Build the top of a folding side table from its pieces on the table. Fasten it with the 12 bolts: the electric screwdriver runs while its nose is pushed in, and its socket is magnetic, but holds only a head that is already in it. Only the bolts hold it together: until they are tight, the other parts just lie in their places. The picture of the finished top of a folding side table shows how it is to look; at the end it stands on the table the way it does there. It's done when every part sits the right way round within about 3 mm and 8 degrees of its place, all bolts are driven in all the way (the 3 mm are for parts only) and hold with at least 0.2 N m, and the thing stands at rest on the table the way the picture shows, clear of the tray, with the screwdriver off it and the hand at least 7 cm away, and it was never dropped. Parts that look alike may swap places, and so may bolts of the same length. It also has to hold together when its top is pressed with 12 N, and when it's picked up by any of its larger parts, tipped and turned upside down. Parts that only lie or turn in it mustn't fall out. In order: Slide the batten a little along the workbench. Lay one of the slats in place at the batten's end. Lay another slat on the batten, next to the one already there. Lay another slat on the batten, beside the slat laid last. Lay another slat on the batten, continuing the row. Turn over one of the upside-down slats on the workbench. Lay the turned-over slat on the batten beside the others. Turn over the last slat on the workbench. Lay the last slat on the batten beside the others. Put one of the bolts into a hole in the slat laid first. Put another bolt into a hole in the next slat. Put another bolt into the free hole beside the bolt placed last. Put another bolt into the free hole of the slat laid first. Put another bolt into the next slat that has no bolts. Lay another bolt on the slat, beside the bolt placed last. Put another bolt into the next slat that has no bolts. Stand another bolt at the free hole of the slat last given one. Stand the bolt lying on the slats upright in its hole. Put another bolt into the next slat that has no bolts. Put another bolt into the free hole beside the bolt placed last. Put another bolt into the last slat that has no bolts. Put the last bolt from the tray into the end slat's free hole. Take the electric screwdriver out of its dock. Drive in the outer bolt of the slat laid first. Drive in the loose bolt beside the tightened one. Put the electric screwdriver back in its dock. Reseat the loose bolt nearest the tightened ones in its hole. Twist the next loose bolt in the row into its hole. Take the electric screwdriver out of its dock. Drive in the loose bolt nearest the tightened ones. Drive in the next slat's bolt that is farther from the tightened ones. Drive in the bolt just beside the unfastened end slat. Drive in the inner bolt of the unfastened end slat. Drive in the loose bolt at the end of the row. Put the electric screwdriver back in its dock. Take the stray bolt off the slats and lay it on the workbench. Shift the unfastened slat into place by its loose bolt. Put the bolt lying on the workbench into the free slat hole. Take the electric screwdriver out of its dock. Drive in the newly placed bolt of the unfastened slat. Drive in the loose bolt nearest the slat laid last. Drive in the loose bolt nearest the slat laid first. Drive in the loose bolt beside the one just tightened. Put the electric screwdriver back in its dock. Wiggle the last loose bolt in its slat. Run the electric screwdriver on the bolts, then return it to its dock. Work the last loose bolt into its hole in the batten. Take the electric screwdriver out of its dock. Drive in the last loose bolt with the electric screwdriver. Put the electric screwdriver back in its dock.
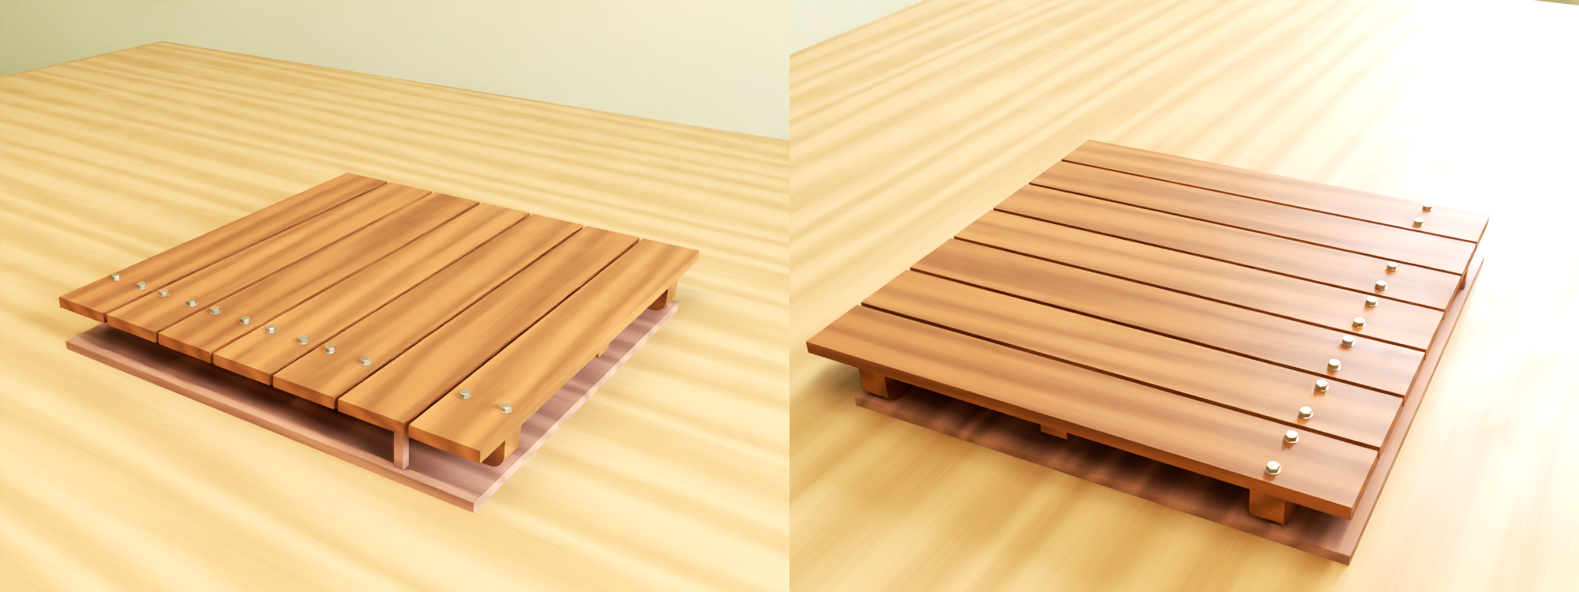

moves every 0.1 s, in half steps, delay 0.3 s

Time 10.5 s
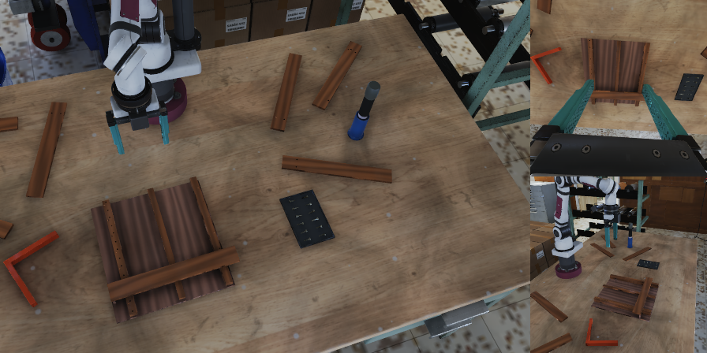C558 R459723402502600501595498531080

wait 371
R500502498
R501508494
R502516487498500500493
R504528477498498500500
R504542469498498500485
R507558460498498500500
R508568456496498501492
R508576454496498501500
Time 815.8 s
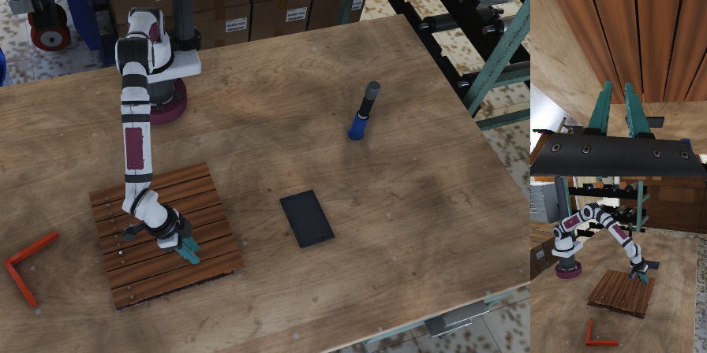C558 R493782368540592499494504600020

R607508509501492496500
R606510515501494496500
R606508522501494496497
R604508526501492496500
R603510530501492496500
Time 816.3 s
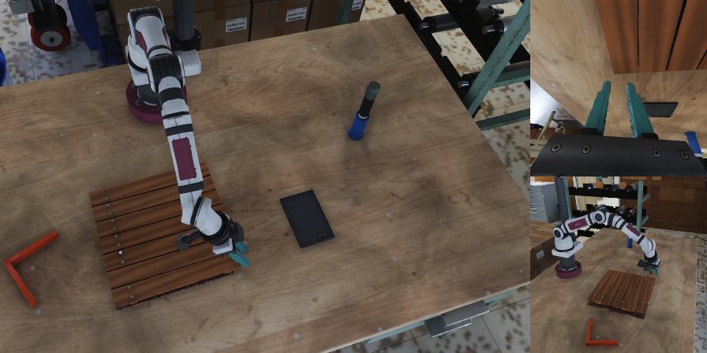C558 R522784370543590503487502599025

R602512534503492495500
R599510543503494495500
R596510548503494495500
R586514547504494497500
R573518544504494497500
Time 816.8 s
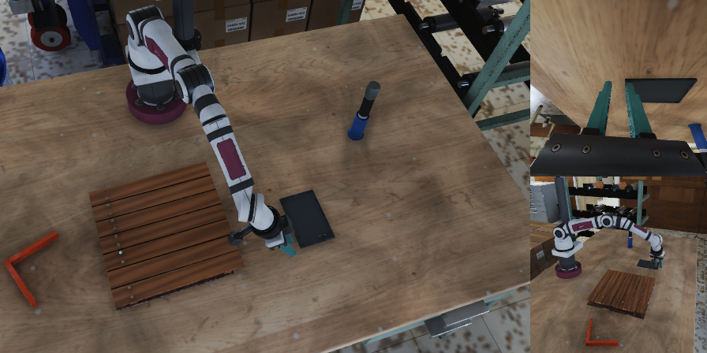C558 R549787379544589509480500598022

R555518537
R540518527502496498500
R525516516
R512514508
R505508503
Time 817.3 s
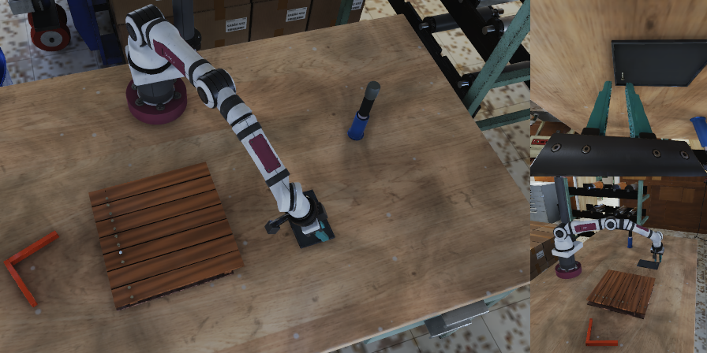C558 R566791390544589513475498597022

hold
hold
hold
hold
hold
hold
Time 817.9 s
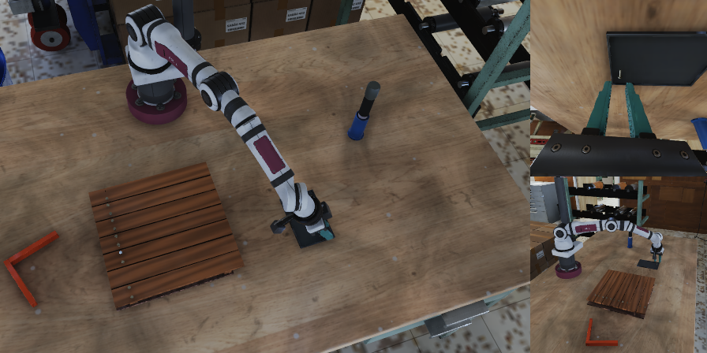C558 R568793392545588514475498597022

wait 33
R500500500500500500493
R500502502500496500500
R500504502500492500488
R500508502500492500500
R500510502500492500500
R500512502500494500500
R500510500
R500506502
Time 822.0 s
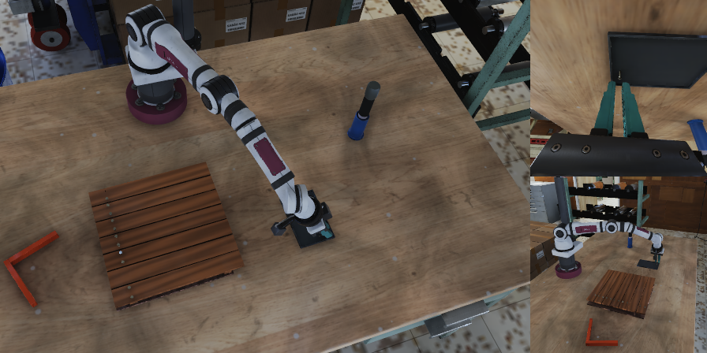C558 R568795392544588516469498595010

R499504504
R497502507
R497504505
hold
R500504500
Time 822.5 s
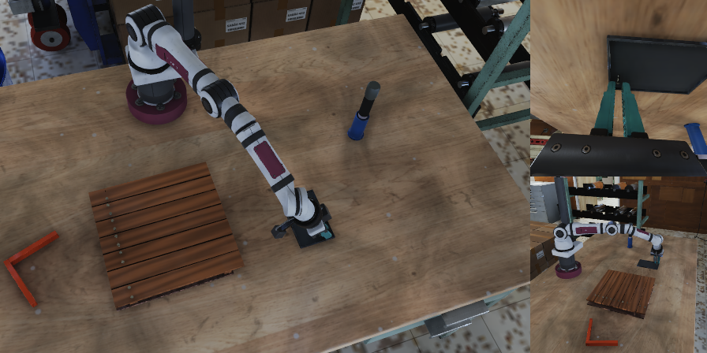C558 R568796393544588517468498595010

R500502500500500500490
hold
R500500500
hold
hold
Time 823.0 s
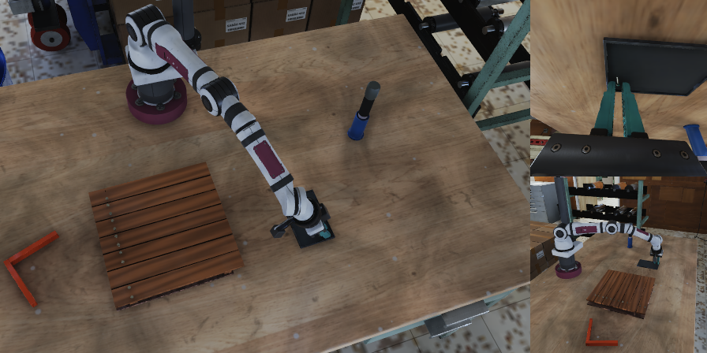C558 R568797393544588517468498595010

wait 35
R500498500
R500494502500498500500
R497488507500492500500
R494486513500484500500
R489486520500474500500
R485486529500466502500
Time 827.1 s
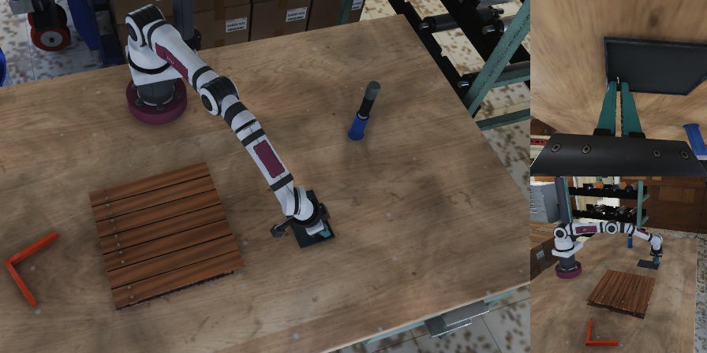C558 R568796394544588517467498594006

R480488538502456502500
R478490545502448500500
R474496547502444500500
R470500548500442502500
R470502548500444502500
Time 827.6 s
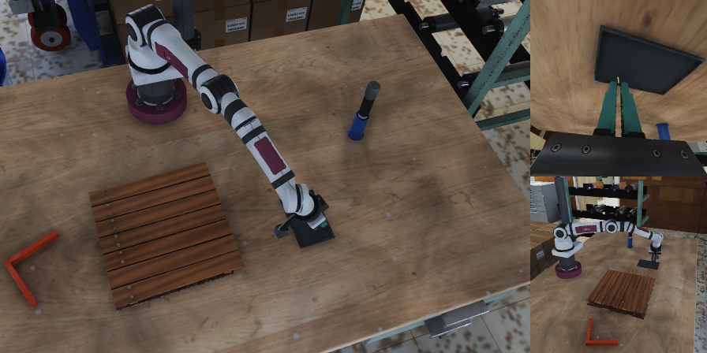C558 R564792401536588529439498579006

R472506546502444502500
R475510539502450502500
R477514533502460500500
R482514524502472500500
R489514516502480500500
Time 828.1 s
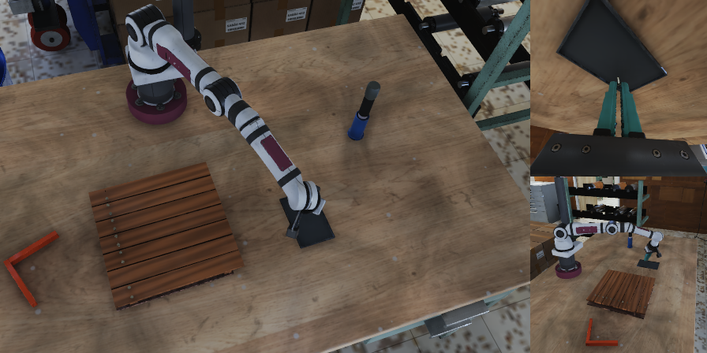C558 R556793413517588543408499539006

R496512509500488500500
R499510504
hold
R500502500
R500502500
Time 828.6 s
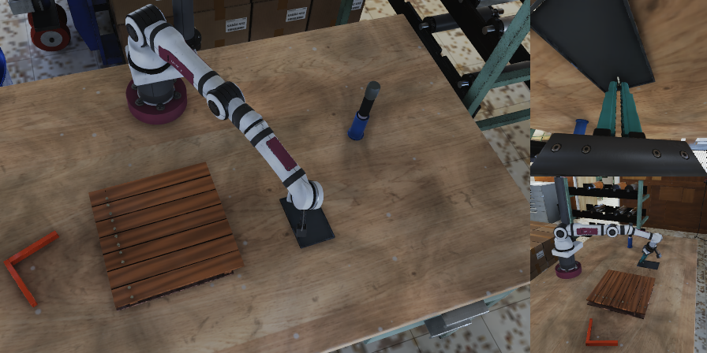C558 R553796418508588547402499519006

hold
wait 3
R500500500500500500514
R500500500500500500504
hold
hold
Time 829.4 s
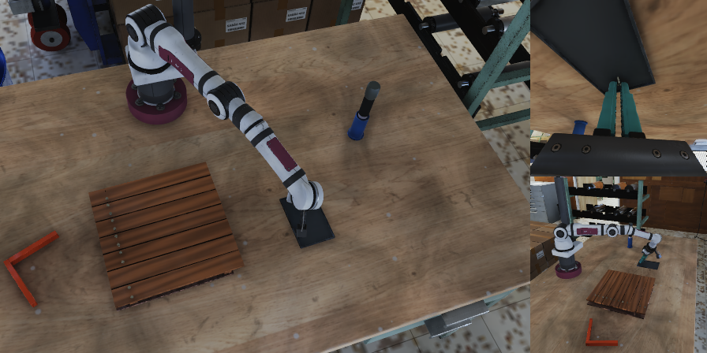C558 R553797418508588547402499519006

hold
hold
hold
hold
hold
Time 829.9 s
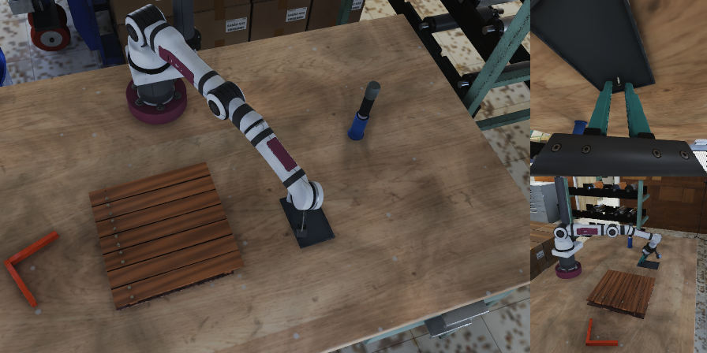C558 R553797418508588547402499519011

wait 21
R500498500
R500494498
R498490498498500502500
R494488501497502507500
R488488500492504514504
R481492497488504523500
R473496497481506530503
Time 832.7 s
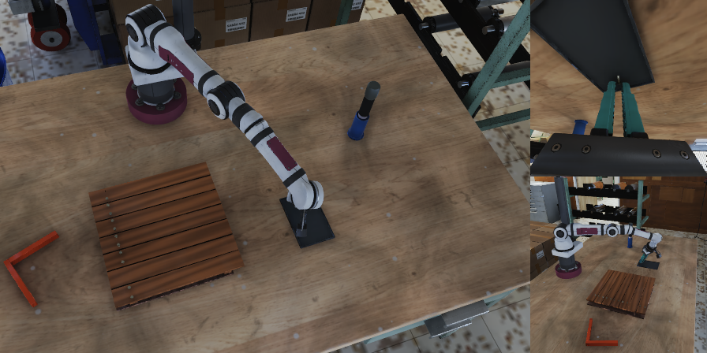C558 R552796418507589546402498520010

R465502496474508537500
R460502491467508543500
R457500487461506542500
R458494483456504538504
R462488480451502535500
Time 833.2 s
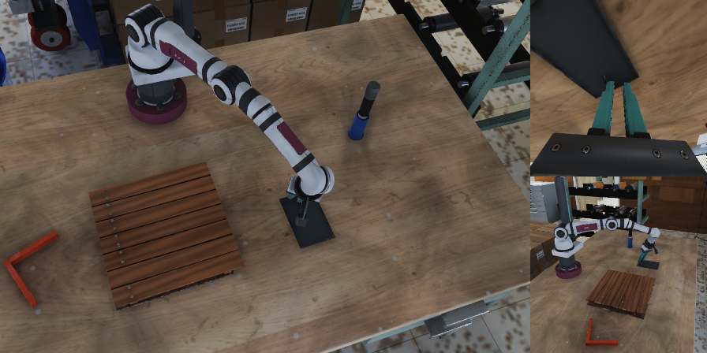C558 R545795416486594530407477528013

R469482477449500532506
R475478476448496528500
R483476475445492522500
R496476476444486516500
R509476482445480510503
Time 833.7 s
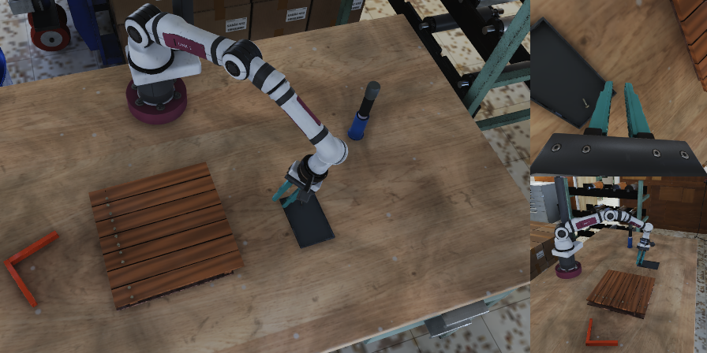C558 R535793411457590490417465544019

R523480490448474505500
R534484498451468501500
R545490510458462493500
R551502523466458490500
R553516533476460488500
